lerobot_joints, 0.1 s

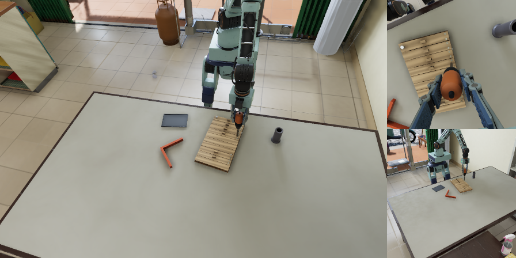R joints -26 35 -15 106 14 40 10, 497 119 174, 0 2 -100, 14 99 2, 37. Torso joints 409. Base. Camera 1201 130 1025, -57 -20 -80, -23 97 -8
{"j1.pos": -25.5, "j2.pos": 35.2, "j3.pos": -14.8, "j4.pos": 106.0, "j5.pos": 14.3, "j6.pos": 40.4, "j7.pos": 10.3, "grip.pos": 27, "t1.pos": 409.0, "forward.pos": 0.0, "left.pos": 0.0, "turn_left.pos": 0.0}

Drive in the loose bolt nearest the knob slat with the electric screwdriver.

{"j1.pos": -26.1, "j2.pos": 34.8, "j3.pos": -14.7, "j4.pos": 107.4, "j5.pos": 14.3, "j6.pos": 39.4, "j7.pos": 10.7, "grip.pos": 20, "t1.pos": 409.1, "forward.pos": 0.0, "left.pos": 0.0, "turn_left.pos": 0.0}
